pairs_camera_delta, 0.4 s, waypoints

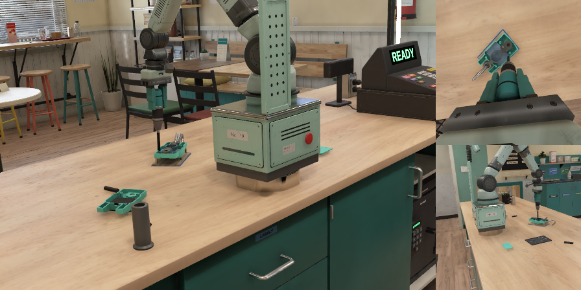R -204 -135 1920, 2 97 25, -69 19 -69, 36. Camera 552, -5 -97 -26

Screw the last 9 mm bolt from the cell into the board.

position x=+1 y=-10 z=-3 rotation rx=-0.2 ry=+0.1 rz=-0.2 grip=-36
